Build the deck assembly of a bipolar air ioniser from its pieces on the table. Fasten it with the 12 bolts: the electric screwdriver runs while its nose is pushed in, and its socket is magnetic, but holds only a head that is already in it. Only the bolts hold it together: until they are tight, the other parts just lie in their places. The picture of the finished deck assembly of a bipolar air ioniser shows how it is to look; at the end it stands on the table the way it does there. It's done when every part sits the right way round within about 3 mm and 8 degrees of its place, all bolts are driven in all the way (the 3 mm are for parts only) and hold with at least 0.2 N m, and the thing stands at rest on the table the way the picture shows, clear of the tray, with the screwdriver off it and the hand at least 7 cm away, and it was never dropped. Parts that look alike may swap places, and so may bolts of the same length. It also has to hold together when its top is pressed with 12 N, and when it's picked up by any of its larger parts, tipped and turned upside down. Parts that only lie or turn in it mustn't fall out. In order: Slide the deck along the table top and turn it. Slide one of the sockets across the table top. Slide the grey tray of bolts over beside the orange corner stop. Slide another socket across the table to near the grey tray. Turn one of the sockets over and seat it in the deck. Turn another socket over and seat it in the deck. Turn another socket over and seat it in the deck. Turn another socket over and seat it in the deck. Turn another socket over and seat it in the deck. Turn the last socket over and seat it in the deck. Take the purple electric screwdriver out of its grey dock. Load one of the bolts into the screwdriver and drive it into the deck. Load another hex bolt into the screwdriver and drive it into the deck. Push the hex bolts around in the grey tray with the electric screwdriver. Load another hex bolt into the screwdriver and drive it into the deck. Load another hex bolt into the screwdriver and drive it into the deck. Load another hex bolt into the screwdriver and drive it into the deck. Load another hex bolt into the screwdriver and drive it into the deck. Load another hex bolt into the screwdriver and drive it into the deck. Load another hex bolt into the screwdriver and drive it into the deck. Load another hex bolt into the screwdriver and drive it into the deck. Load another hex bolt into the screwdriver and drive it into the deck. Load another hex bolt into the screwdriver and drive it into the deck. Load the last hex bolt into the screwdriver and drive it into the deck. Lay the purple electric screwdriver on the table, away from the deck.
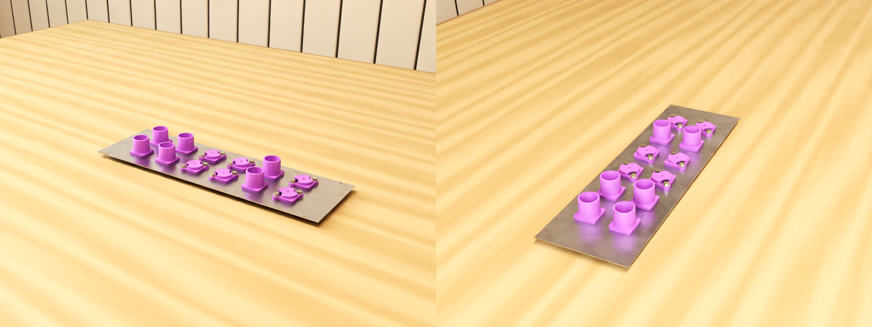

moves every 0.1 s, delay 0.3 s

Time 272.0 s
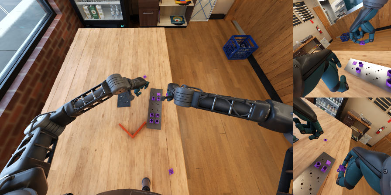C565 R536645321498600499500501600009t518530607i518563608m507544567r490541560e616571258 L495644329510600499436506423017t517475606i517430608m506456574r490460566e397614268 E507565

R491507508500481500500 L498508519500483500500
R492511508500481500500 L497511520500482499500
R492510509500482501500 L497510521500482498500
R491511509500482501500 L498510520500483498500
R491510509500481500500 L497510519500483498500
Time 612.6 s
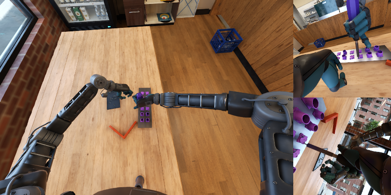C565 R481639319433527569429500430000t565595579i521532576m505528567r489533569e595571271 L465661324511597477409500458003t517466607i518440608m506456575r490460566e387620253 E507566

R501500502
R499500502
R498499500
R498500499
R500500498
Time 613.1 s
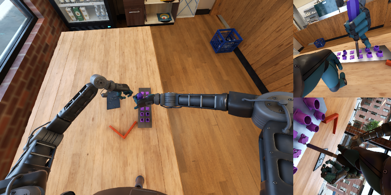C565 R481640319433527569429500430000t565595579i521532576m505528567r489533569e595571271 L465661324511597477409500458003t517466607i518440608m506456575r490460566e387620253 E507566

hold
R502500500
R501500501
R500500502
R498500502
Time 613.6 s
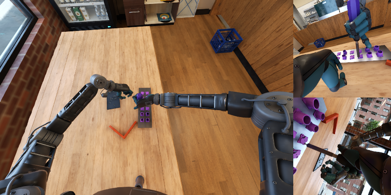C565 R481640318433527569429500430000t565595579i521532576m505528567r489533569e595571270 L465661324511597477409500458003t517466607i518440608m506456575r490460566e387620253 E507566

hold
R499500500i500500495
R500500499
hold
R501501500
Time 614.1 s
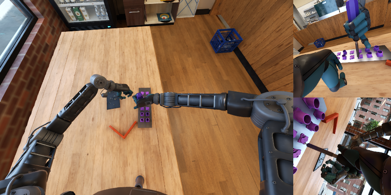C565 R481640319433528569429500430000t565595579i521532576m505528567r489533569e594571271 L465661324511597477409500458003t517466607i518440608m506456575r490460566e387620253 E507566

hold
R500500500
hold
hold
hold
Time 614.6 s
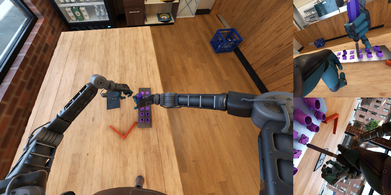C565 R481640319433527569429500430000t565595579i521532576m505528567r489533569e595571271 L465661324511597477409500458003t517466607i518440608m506456575r490460566e387620253 E507566

hold
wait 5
R500500500
R500501500
hold
R499500500
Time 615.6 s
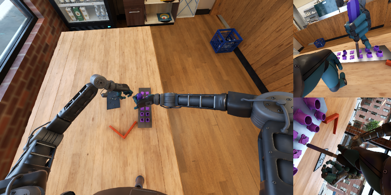C565 R481640318433527569429500430000t566595579i521532576m505528567r489533569e595571271 L465661324511597477409500458003t517466607i518440608m506456575r490460566e387620253 E507566

hold
R500500499
R501500499
R502500501
R501500502
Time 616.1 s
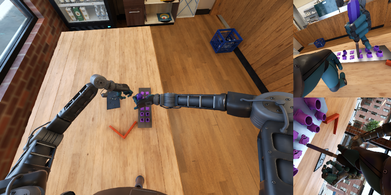C565 R481641318433527569429500430000t566595579i521532576m505528567r489533569e594572271 L465661324511597477409500458003t517466607i518440608m506456575r490460566e387620253 E507566

R499500502
hold
R498500500
R499500499
hold
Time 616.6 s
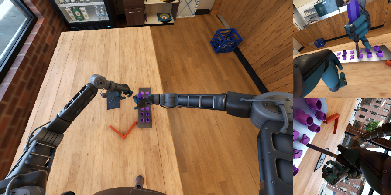C565 R481641319433527569429500430000t566595579i521532576m505528567r489533569e594572271 L465661324511597477409500458003t517466607i518440608m506456575r490460566e387620253 E507566

R501500500i501500494m500502494
hold
R501500501
R500501500
hold
hold
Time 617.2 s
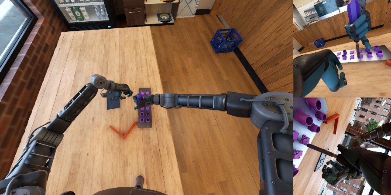C565 R481641319433527569429500430000t566595579i521532576m505528567r489533569e594572271 L465661324511597477409500458003t517466607i518440608m506456575r490460566e387620253 E507566

Rm500502494
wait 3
R500500500
R499499500
R500498499
hold
R501499500
R502499502
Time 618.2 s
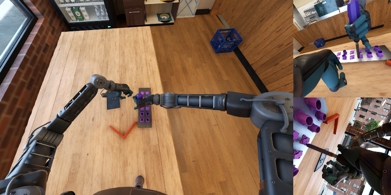C566 R480641318432528568429500429000t566595579i521532576m505528566r489533568e594571272 L464660324511597477410500457003t517466607i518440608m506456575r490460566e387620253 E507566

R501499502
R499499502
R497500501
R497500499
R499500498
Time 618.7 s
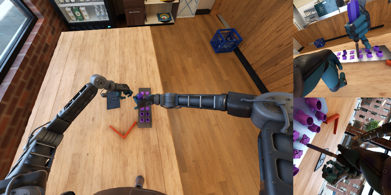C565 R481641319433527569429500430000t566595579i521532576m505528566r489533569e594571271 L465661324511597477409500458003t517466607i518440608m506456575r490460566e387620253 E507566

R501500498
Rm500502494
R501500501r500502495e502503499
R501500502 Le498499502
hold
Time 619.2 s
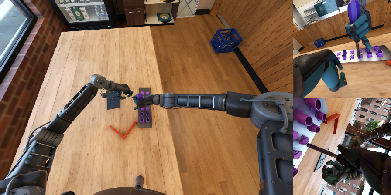C565 R481641318433527569429500430000t565595579i521532575m505528566r489533568e594572271 L465661324511597477409500458003t517466607i518440608m506456575r490460566e387620253 E507566

R499500500
hold
R500500500m500502494
hold
hold
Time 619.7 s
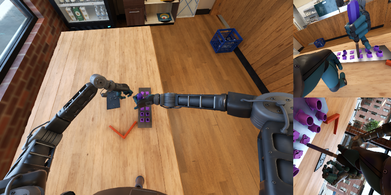C565 R481641318433527569429500430000t565596579i521532575m505528566r489533568e595572270 L465660324511597477409500458003t517466607i518440608m506456575r490460566e387620254 E507566

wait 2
R500502500
R500503500
R500504500
R500504500r500502495
R500505500
R500505500
R500505500
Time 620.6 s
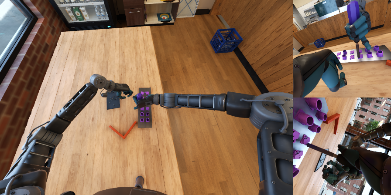C566 R480641319432528568429500429000t565596579i521532575m505528566r489533568e594572272 L464660324511597477410500457003t517466607i518440608m506456575r490460566e387619253 E507566

Ri500500495
hold
Rm500502494
hold
R501505500
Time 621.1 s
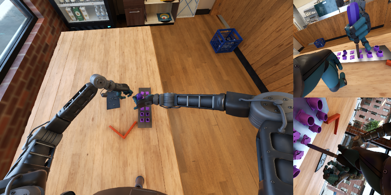C566 R480641319432528568429500429000t565596579i521531575m505528566r489533568e593572272 L464660324511597477410500457003t517466607i518440608m506456575r490460566e387619253 E507566

hold
hold
Rr500502495
hold
R500504500
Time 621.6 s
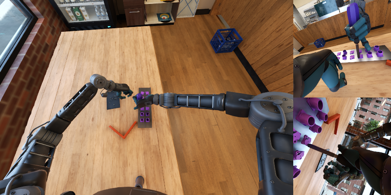C566 R480642319432528568429500429000t565596579i521531575m505528566r489533568e593572272 L464660324511597477410500457003t517466607i518440608m506456575r490460566e387619253 E507566

hold
hold
hold
R501505500
hold
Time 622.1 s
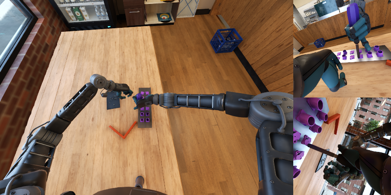C566 R480642319432528568429500429000t565596579i521531575m505528566r489532568e593572272 L464660324511597477410500457003t517466607i518440608m506456575r490460566e387619253 E507566

hold
hold
hold
hold
hold
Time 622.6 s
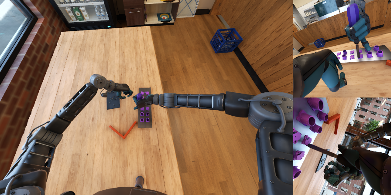C566 R480642319432528568429500429000t565596579i521531575m505528566r489532568e593572272 L464660324511597477410500457003t517466607i518440608m506456575r490460566e387619253 E507566

hold
hold
hold
hold
hold
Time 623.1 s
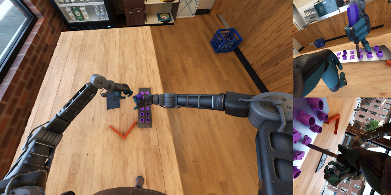C566 R480642319432528568429500429000t565596579i521531575m505528566r489532568e593572272 L464660324511597477410500457003t517466607i518440608m506456575r490460566e387619253 E507566

R501504500
hold
hold
hold
hold
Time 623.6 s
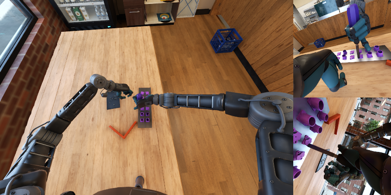C566 R480642319432528568429500429000t565596579i521531575m505528566r489532568e593572272 L464660324511597477410500457003t517466607i518440608m506456575r490460566e387619253 E507566

hold
Ri500500494
R500503499r500501494
R500501499
R500500499
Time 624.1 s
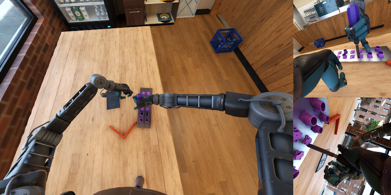C566 R480642319432528567430500429000t566595579i521532575m505528566r489533568e593571272 L464660324511597477410500457003t517466607i518440608m506456575r490460566e387619253 E507566

R501499500
R500499500
hold
R500500500
hold
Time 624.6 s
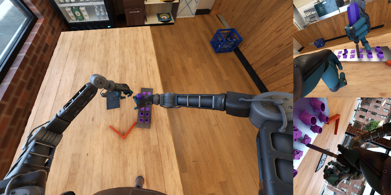C566 R480641319432528568429500429000t566595579i521531574m505527565r489532567e594571272 L464660324511597477410500457003t517466607i518440608m506456575r490460566e386619253 E507566

hold
hold
hold
hold
hold
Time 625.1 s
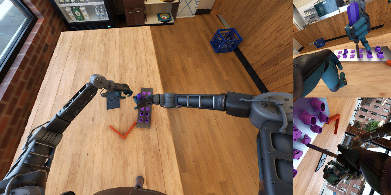C565 R481642319433528568429500430000t566595579i521531574m505527565r489532567e594572271 L465660324511597477409500458003t517466607i518440608m506456575r490460566e387620254 E507566

hold
hold
hold
hold
hold
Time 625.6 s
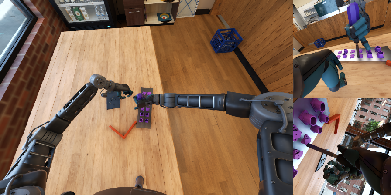C565 R481642319433528569429500430000t566595579i521531574m505527565r489532567e594572271 L465660324511597477409500458003t517466607i518440608m506456575r490460566e387620254 E507566

hold
hold
hold
L498500501500505499500
R500499500 L495501502501514498500
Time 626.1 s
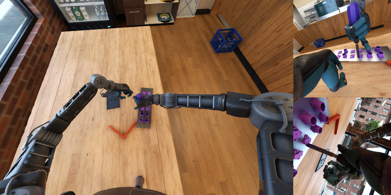C565 R481642319433528569429500430000t566595579i521531574m505527565r489532567e594572271 L465660324511597477409500458003t517466607i518440608m506456575r490460566e387620254 E507566

R500499500 L493501504501521498500
L492501504501523498500
R500499502498500500500 L492501504501524498500
R500499507493500500500 L491501504501524498500
R500501512488500500500 L491501505501524497500
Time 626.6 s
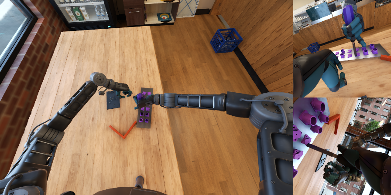C565 R481642319433527569429500430000t566595579i521531574m505527565r489532567e594572271 L463660325508597476402503479003t517466607i518440608m506456575r490460566e390619259 E507566

R500503515485500500500 L491501505501524497500
R499504517484500500500 L491502504502524498500
R499504517484500499500 L491502503502524498500
R499503515485500499500 L490503503501524498500
R500501512488501499500e488499504 L491503505501524498500
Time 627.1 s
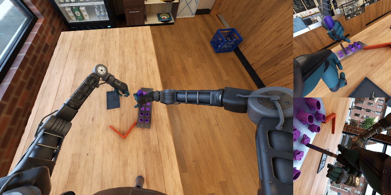C565 R481644324432539562429487431000t565596579i521531574m505527565r489532567e586567275 L458661328502597476403508524003t517466607i518440608m506456575r490460566e399615269 E507566

R500498507493501499500 L492504505502524498500
R500494503497500500500 L492505503502524498500e514485516
R500486499501500500500 L491506503501524498500e512479517
R499476496507500499500 L490506505501524498500e511479517
R500471491513500499500 L491507504501524498500e511483515
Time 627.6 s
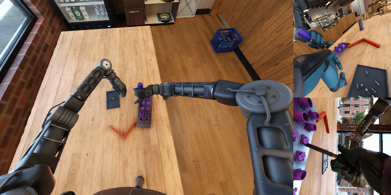C566 R481644329432551553429474434000t565596579i521531574m505527565r489532567e579564277 L452662329497598479424511564003t517466607i518440608m506456575r490460566e407609277 E507566

R501472484516500499500 L491506502502524497500
R501477479517500500500 L491507502502524497500e512487509
R500481478516499500500 L491507503501524498500
R501487484512499500500 L492507505501523498500
R501493493506500500500 L493507504501522498500e507494505
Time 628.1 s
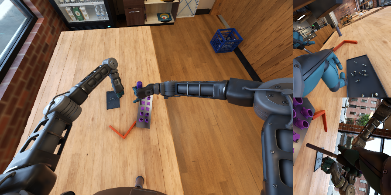C566 R480630325433539563429488431000t565596579i521531574m505527565r489532567e591558273 L447666331493598484461512591003t517466607i518440608m506456575r490460566e413600284 E507566

L493505502501517499500
R499499500 L495502502501508499500
hold
L501500500500500500500
hold
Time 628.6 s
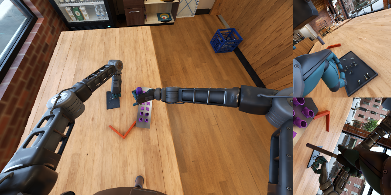C565 R481626319433529568429499430000t565596579i521531574m505527565r489532567e597561269 L443670333491599489498511599003t517466607i518440608m506456575r490460566e417598287 E507566

hold
hold
R500500500500500499500
L500500500
R500499500
hold
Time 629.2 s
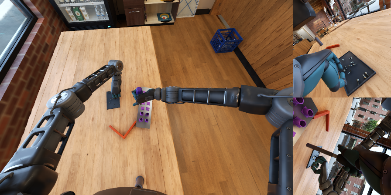C565 R481627319433529568429499430000t565596579i521531574m505527565r489532567e597561269 L443670333491599489498511599003t517466607i518440608m506456575r490460566e417599287 E507566

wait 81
L498501500
L496502500
L495502500500499500500
L496503500
L496503500500499500500
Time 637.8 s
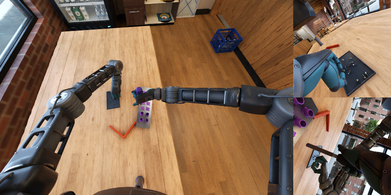C565 R481626319433529568429499430000t565596579i521531574m505527565r489532567e597561269 L442670333491599489498511599003t517466607i518440608m506456575r490460566e417599287 E507566

L496503500500499500500
L496503500
L496504500500499500500
L496504500
L497504500501499500500
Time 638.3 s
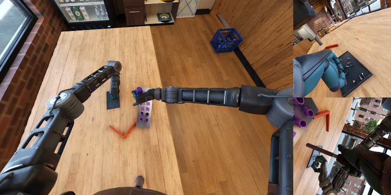C565 R481626319433529568429499430000t565596579i521531574m505527565r489532567e597561269 L440672333492599489496511599003t517466607i518440608m506456575r490460566e416599287 E507566

L499504500
L500504500
L500503500
L500502500
hold
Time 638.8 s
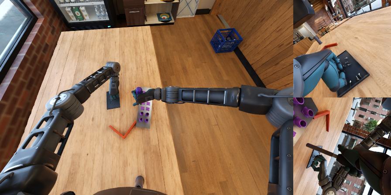C565 R481626319433529568429499430000t565596579i521531574m505527565r489532567e597561269 L439674333492599489495510599003t517466607i518440608m506456575r490460566e416600286 E507566

L500501500
L500502501
L500500500
hold
hold
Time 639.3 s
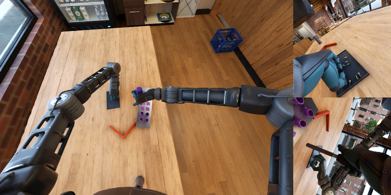C565 R481626319433529568429499430000t565596579i521531574m505527565r489532567e597561269 L439675333492599490495510599002t518466606i518440608m506456575r490460566e416600286 E507566

L500500501
hold
hold
hold
hold
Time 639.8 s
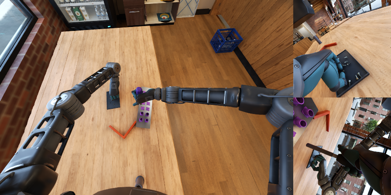C565 R481626319433529568429499430000t565596579i521531574m505527565r489532567e597561269 L439675333492599490495510599003t518466606i518440608m506456575r490460566e416600286 E507566

L500501500
L500502500t500495500i500505500
hold
Li500505500
Li501505500
hold
Lt500498500
Lt500501500i500501499
